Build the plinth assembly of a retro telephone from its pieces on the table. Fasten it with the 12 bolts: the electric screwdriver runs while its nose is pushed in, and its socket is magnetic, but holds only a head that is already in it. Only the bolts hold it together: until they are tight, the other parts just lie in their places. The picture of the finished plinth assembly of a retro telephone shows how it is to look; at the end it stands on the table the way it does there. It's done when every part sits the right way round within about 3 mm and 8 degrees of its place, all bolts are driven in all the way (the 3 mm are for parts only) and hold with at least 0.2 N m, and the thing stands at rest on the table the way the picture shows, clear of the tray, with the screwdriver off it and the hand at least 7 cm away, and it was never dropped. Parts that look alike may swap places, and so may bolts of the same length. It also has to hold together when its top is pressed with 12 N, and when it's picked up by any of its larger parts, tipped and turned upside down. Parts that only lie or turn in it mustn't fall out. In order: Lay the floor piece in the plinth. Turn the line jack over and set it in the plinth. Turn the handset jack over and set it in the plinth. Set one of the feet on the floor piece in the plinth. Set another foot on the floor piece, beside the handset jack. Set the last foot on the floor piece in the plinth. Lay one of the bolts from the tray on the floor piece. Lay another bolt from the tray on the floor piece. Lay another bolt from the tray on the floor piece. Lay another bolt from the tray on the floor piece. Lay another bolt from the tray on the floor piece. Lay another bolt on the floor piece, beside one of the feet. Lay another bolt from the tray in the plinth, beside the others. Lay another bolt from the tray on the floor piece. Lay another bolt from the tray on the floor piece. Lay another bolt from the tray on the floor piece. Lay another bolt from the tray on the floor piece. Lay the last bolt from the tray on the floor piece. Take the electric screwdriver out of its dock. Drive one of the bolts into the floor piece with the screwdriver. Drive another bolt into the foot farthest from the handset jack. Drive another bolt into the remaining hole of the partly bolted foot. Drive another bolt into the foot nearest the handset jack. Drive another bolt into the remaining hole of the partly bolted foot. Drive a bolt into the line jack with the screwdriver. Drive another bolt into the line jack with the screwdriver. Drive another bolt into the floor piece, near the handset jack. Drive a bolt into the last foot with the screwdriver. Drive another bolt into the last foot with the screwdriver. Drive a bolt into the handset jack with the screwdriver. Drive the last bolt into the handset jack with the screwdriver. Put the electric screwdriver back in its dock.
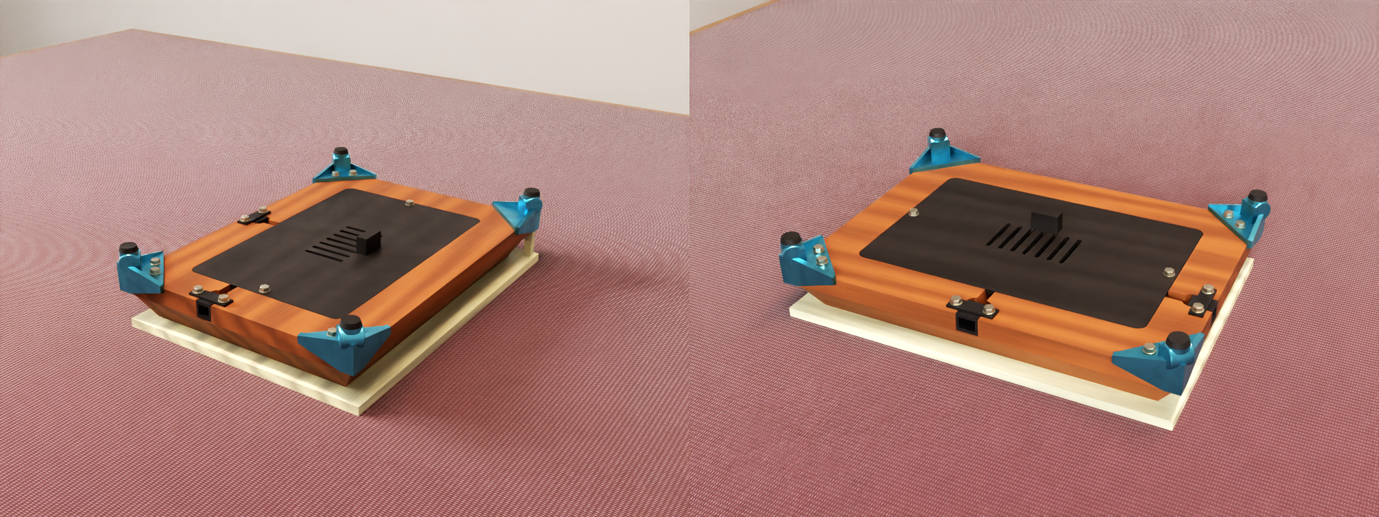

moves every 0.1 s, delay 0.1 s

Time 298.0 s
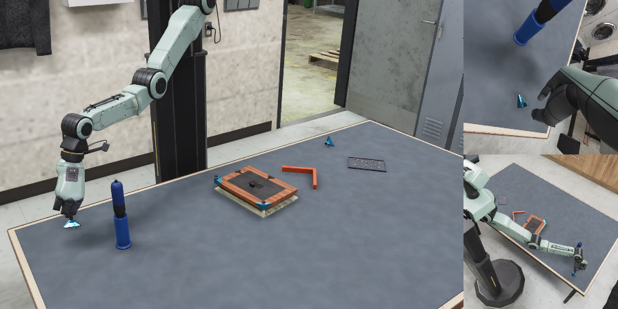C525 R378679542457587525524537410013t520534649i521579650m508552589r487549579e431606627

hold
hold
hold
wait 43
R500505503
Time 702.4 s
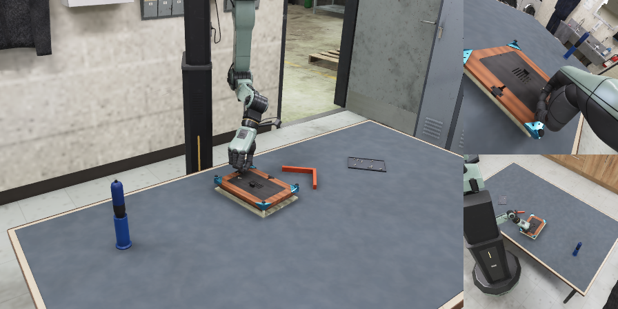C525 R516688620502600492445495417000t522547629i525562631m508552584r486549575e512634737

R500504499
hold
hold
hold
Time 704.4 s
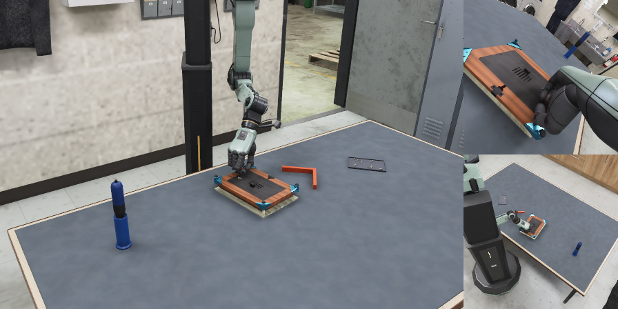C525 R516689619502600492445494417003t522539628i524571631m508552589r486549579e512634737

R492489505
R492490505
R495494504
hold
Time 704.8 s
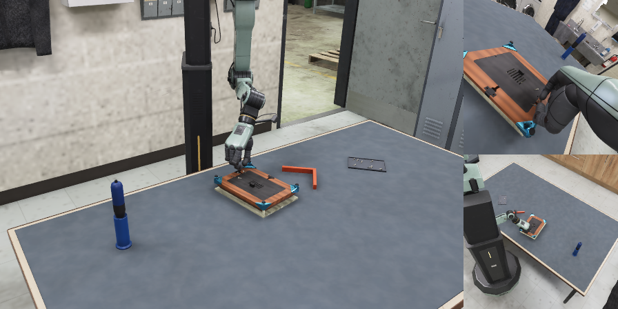C525 R513684621502600492445495417001t522541628i524571631m508552589r486549579e512633739

hold
hold
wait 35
R499499500
R500494500
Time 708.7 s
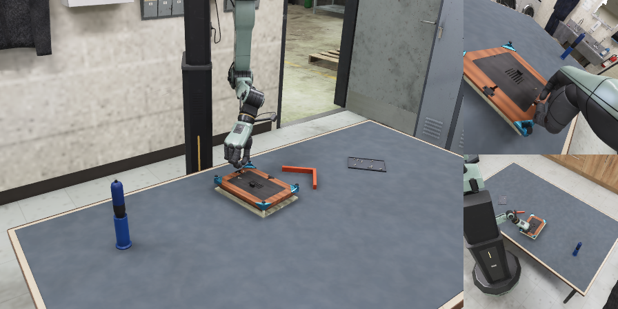C525 R512684622502600492445495417001t522541628i524571631m508552589r486549579e512633739

R501488501i500501500
R505484502500496500500
R509483502501492500500
R514486503501487500500
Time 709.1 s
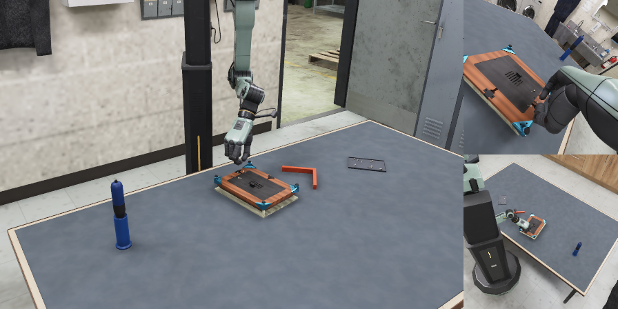C525 R513679622502600492447494415001t522541628i524572631m508552589r486549579e512633740

R518490503501484499500
R520494505501482499500
R520496505501482499500
R520497505501482499500
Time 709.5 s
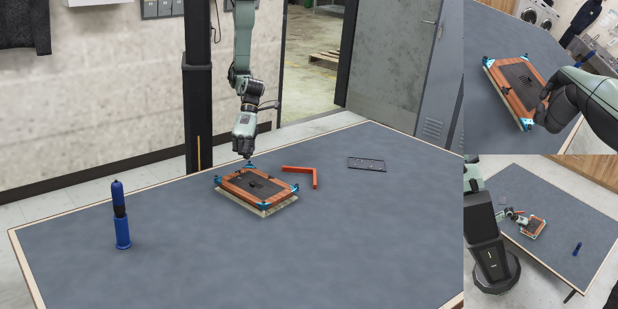C525 R521674624504600494467496406002t522542628i524572631m508552589r486549579e512633741

R521498505501482499500
R521499505501482499500
R521499505501481499500
R520500505501481499500
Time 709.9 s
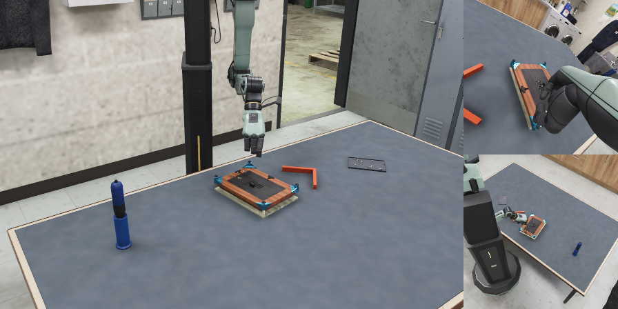C525 R530673627505600497494497400002t522542628i524572631m508552589r486549579e512633742

R520501505501482499500
R520501505501482500500
R520501505501482500500
R521502505501482499500
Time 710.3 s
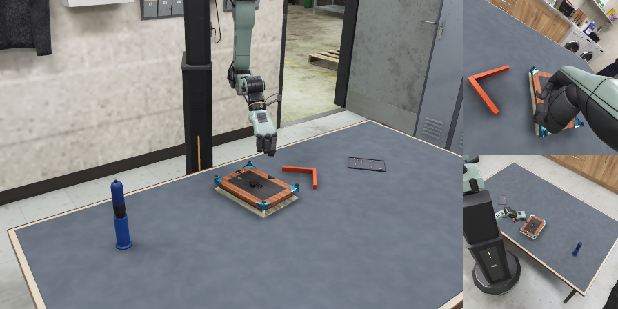C525 R539673629505600500523499403002t522542628i524572631m508552589r486549579e512633741

R521502505501482499500
R520501504501482500500
R520500504501482500500
R521501505501482499500
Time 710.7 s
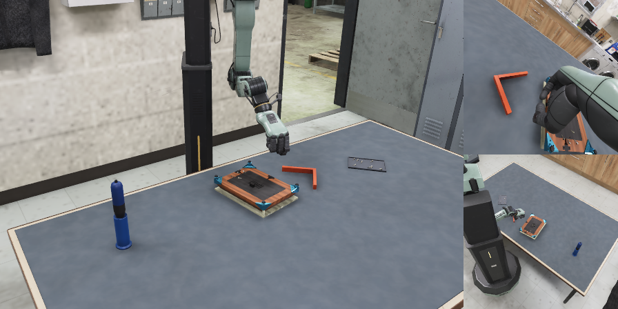C525 R548674632504600502548500413002t522542628i524572631m508552589r486549579e512634737

R522502505501482499500
R522502505501482500500
R522502504501482500500
R521502504501482500500
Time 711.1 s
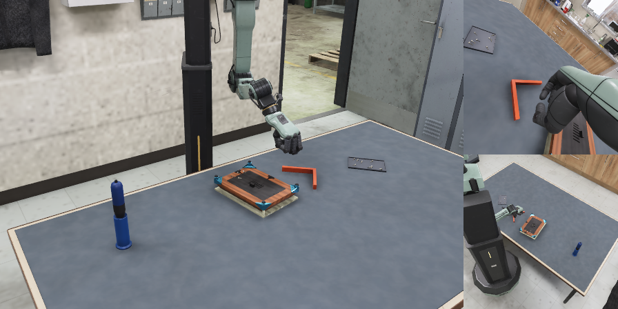C525 R557675634503600504571501429002t522542628i524572631m508552589r486549579e512635731

R520502504501482500500
R520502505501482500500
R520502506501482500500
R521503506501483501500
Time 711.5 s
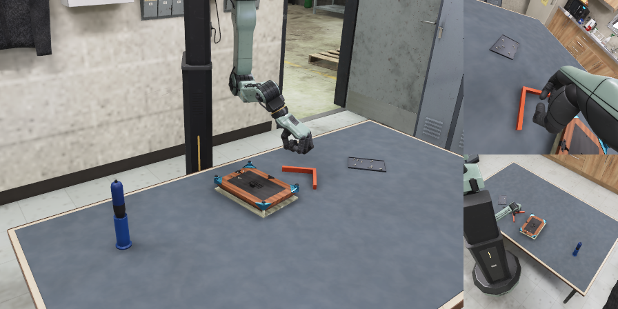C525 R566676636501600505588502452002t522542628i524572631m508552589r486549579e514635723

R522503506501483501500
R522503505500482500500
R521503505500482500500
R520503506501482500500
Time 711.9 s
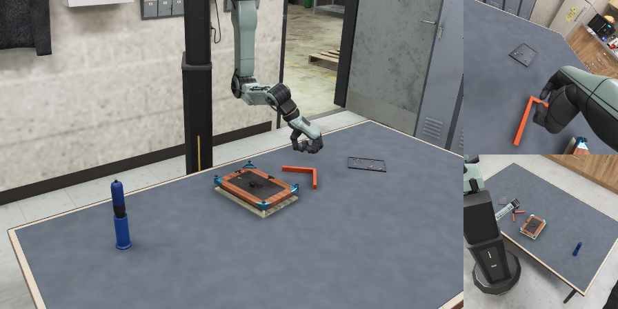C525 R575677639497600506597504477002t522542628i524572631m508552589r486549579e516635715

R520503505501482500500
R520503505500482500500
R521502506500482500500
R522502506500482500500
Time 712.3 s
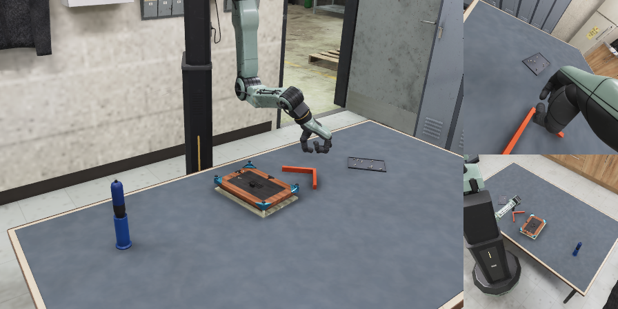C525 R584679641495600505600505505002t522542628i524572631m508552589r486549579e521635707

R521502506500482501500
R521503505500483501500
R521503505500483500500
R521503506500482500500
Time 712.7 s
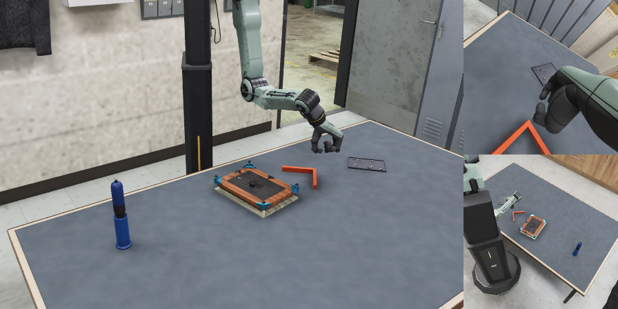C525 R593680644492600503594507532002t522542628i524572631m508552589r486549579e527633699

R520503506500482500500
R520504505500482500500
R521504506500482501500
R521504506500482501500
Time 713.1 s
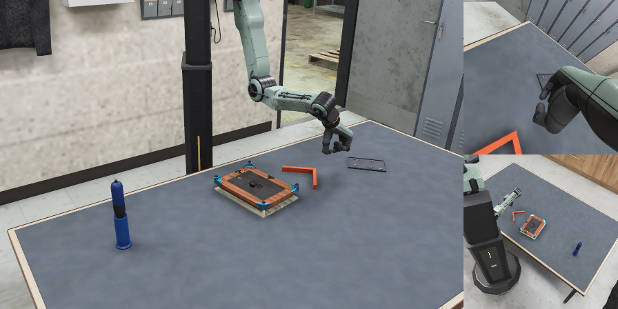C525 R602681646491600500582507557002t522542628i524572631m508552589r486549579e535630692

R520504506500482500500
R520504505499483500500
R520505505499483500500
R520505506500482500500
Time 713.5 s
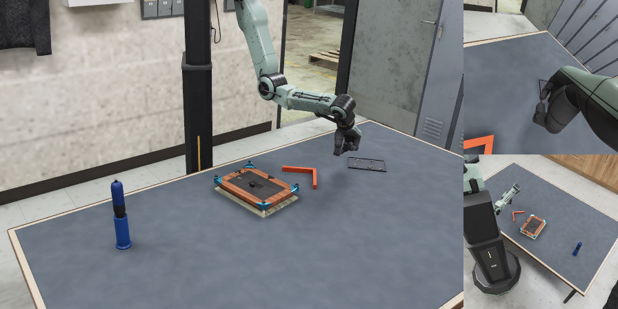C525 R611683648490599497563509577002t522542628i524572631m508552589r486549579e545625686

R520505507500482500500
R521505507499482500500
R521506506499482500500
R521506506499483500500
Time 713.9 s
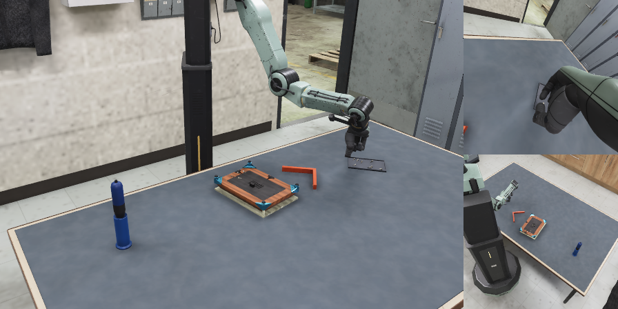C525 R620686651491599493539510592002t522542628i524572631m508552589r486549579e556619682

R519506506499483500500
R516506505499486500500
R511506503500490499500
R505503502500495499500
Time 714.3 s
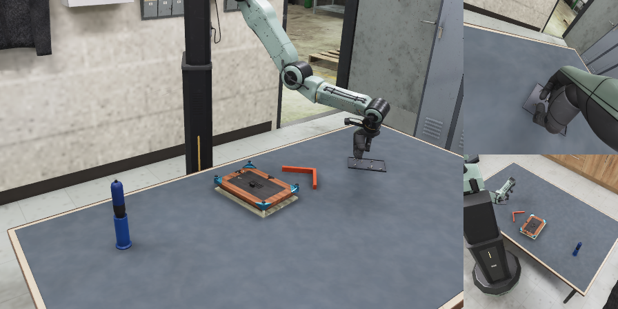C525 R628689653492599490515511598002t522542628i524572631m508552589r486549579e567611679

hold
R500500500500500500500
hold
hold
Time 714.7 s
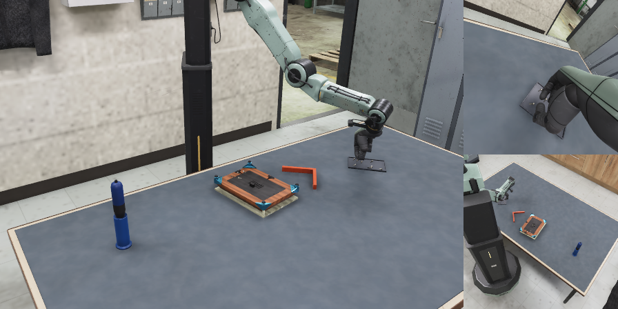C525 R629690653493599490510511599002t522542628i524572631m508552589r486549579e570610678

hold
hold
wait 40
R500501500
R496508500502500500500
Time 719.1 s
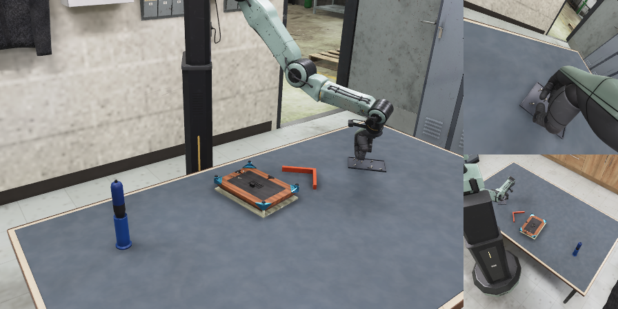C525 R630690653493599490511511599002t522542628i524572631m508552589r486549579e570609678

R491517500504499500500
R492518500504499499500
R495514500
R498509500
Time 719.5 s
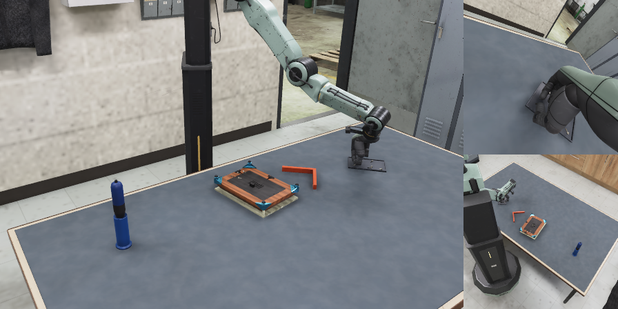C525 R627696653494600494510506599002t522542628i524572631m508552589r486549579e570607676

R499506501
R500502500500500500500
R500501500
Rt500499501
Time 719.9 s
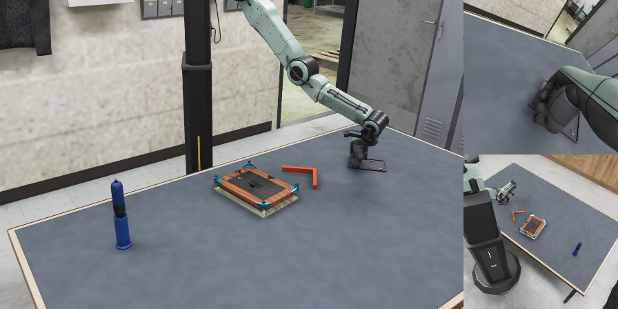C525 R626698654494600495510506599001t522542628i524571630m508552589r486549579e571606675

R500501500
Ri499500501
Rt500501501i500499501
Rt500504501i500496501
Ri501495500
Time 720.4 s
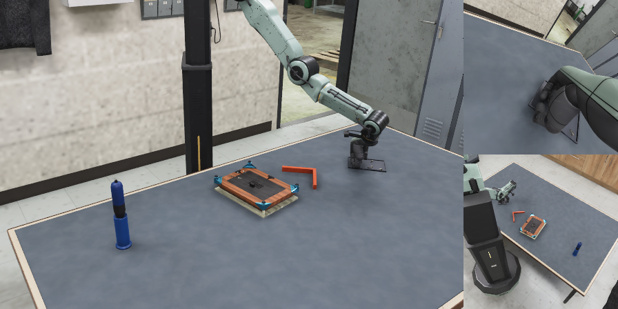C525 R626698654494600495510506599000t522542629i524571631m508552589r486549579e571606675

Rt500504500i501495500
Rt500504499i501495500
Rt500504499
Rt500500499i499500500
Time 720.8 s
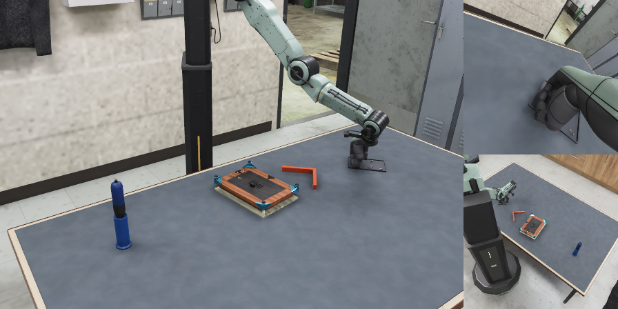C525 R626699654494600495510506599000t522547629i525564630m508552589r486549579e571606675

Rt500502499i500498499m500500498r500500498
Rm500500496r500500496
hold
Rm500500496r500500497
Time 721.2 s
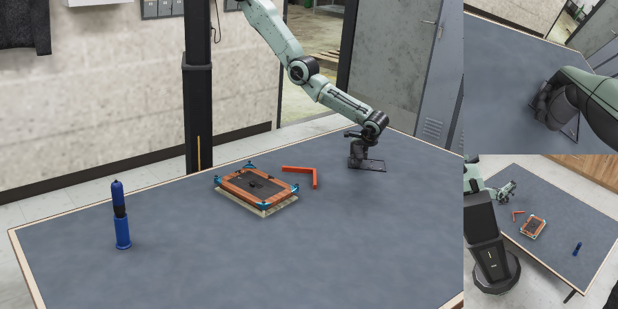C525 R626699654494600495510506599000t522548629i525564630m508552586r486549576e571606675

Rr500501497
Rm500500498
R500498499
R500495499m500500499
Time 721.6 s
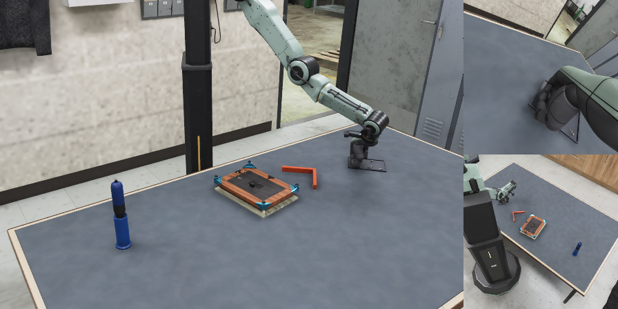C525 R626699654494600495510506599000t522548629i525564630m508552583r486550573e571606675

R500493499
R500494500
hold
hold
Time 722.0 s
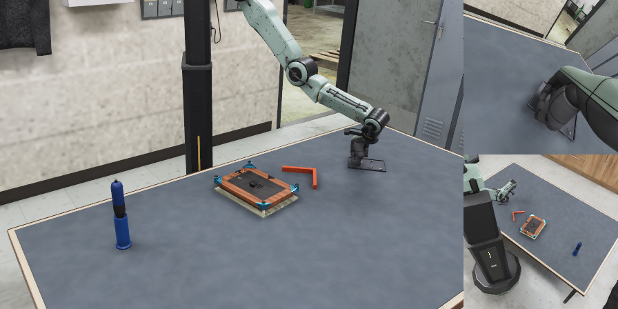C525 R626696653494600495510506599000t522548629i525564630m508552582r486550573e570608675

R500500500
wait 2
R501498500
R504492500
R507487500
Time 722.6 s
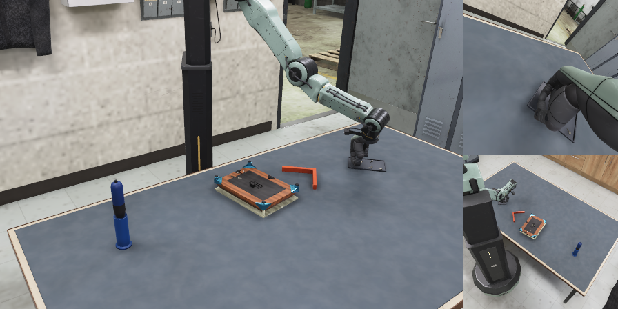C525 R627696653494600495510506599000t522548629i525564630m508552582r486550573e570608675

R507486500
R506489500
R503495500
hold
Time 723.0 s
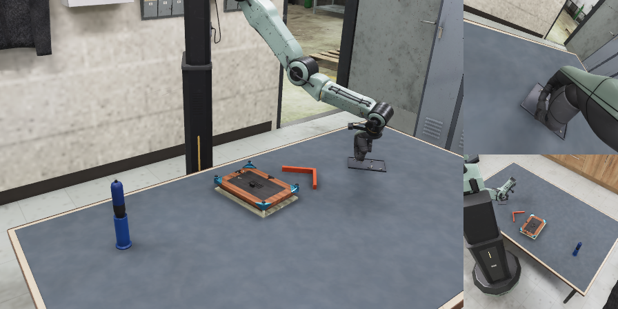C525 R629690653494600495510506599000t522548629i525564630m508552582r486550573e571607676

hold
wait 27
R500499500
R496495499500503500500
R491490497500507500500t500501499
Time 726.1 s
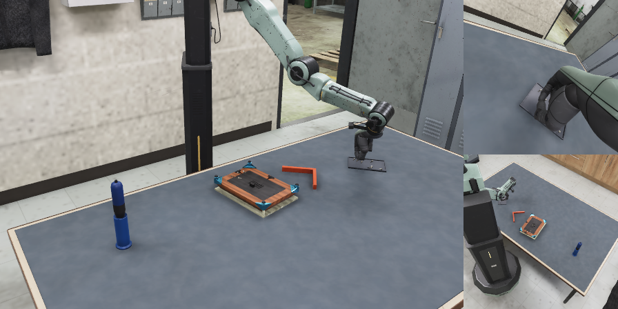C525 R629690653494600495510506599000t522548629i525564630m508552582r486550573e571607675

R485489495501511500500m500500501
R481491493501515500500r500500501
R479493492501517500500i500499500
R479494492501517500500m500500501
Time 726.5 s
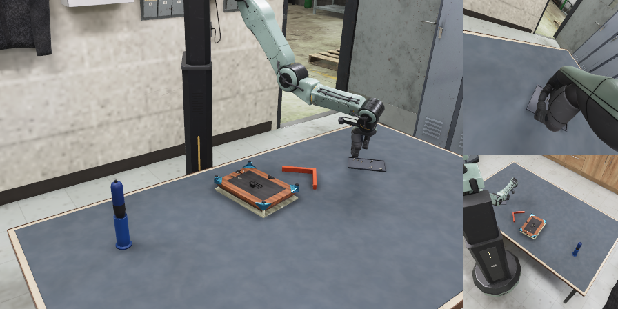C525 R623685651493600497529505596000t522547628i525564630m508552583r486550574e562614678

R478495492501517500500
R478496492500517500500r500500501
R478496493500517500500
R479496493501517500500m500500501
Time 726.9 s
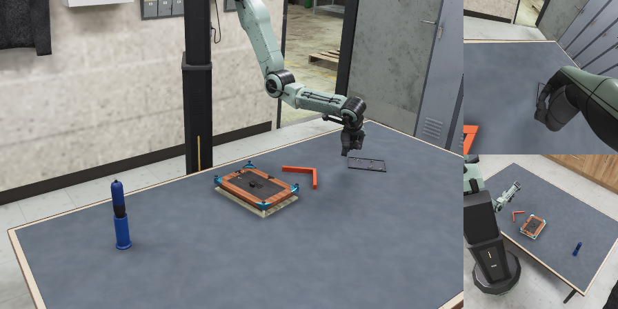C525 R613683648494600499552504585000t522548628i525564631m508552584r486550574e550622682

R479497492501517500500
R480498491500517500500
R480498492500517500500
R479497493500517500500
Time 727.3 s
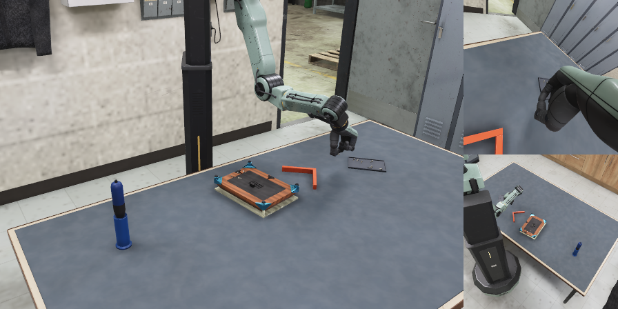C525 R605681644494600502573503568000t522548628i525564630m508552584r486550575e540627686

R479497492500517500500
R479497492500517500500
R479497492501516500500
R479497492500516499500
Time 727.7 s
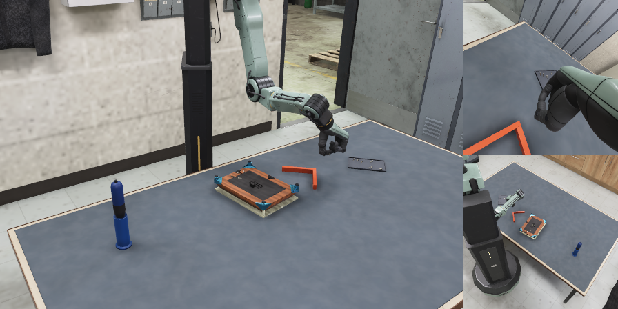C525 R595680641495600504588502547000t522548628i525564630m508552584r486550575e532630692

R480498493500517499500
R479498494500517500500
R479498493500516500500
R479498494500516500500
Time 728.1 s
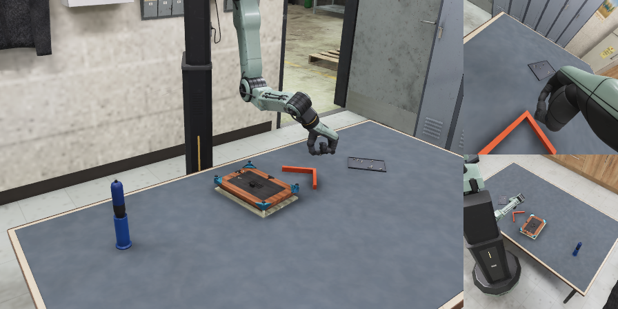C525 R586679638498600505597501523000t522548628i525564630m508552584r486550575e525633698

R479498494500517500500
R479497493500517500500
R479497493499517500500
R479499493499517500500
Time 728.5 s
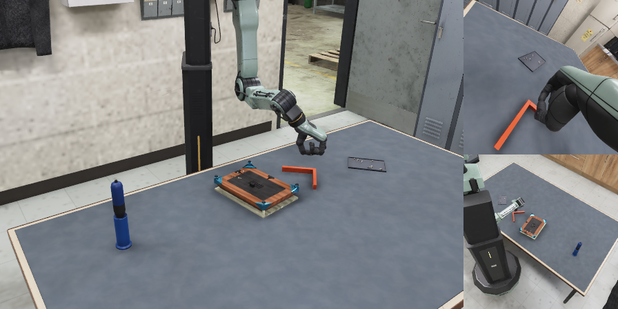C525 R577678635500600506600500497000t522548628i525564630m508552584r486550575e520634705

R479500493500516500500
R479500493500516500500
R479499493500517500500
R479499493500517500500
